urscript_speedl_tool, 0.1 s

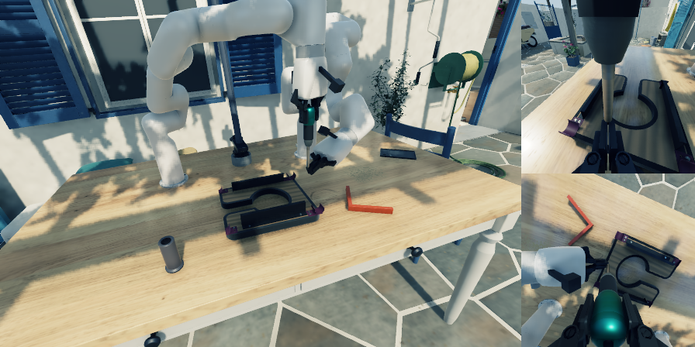R 130 171 695, 0 100 0, -80 -1 -60, 36. L 151 356 709, -78 38 -49, -53 0 85, 2. Camera 487, -4 46 89, 100 8 0

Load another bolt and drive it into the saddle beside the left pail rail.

speedl(in_tool([0.000, 0.000, -0.005, 0.00, 0.01, -1.02]), a=5) # right
rq_move(255) # right
speedl(in_tool([0.000, 0.000, 0.000, 0.00, 0.00, 0.00]), a=5) # left
rq_move(255) # left
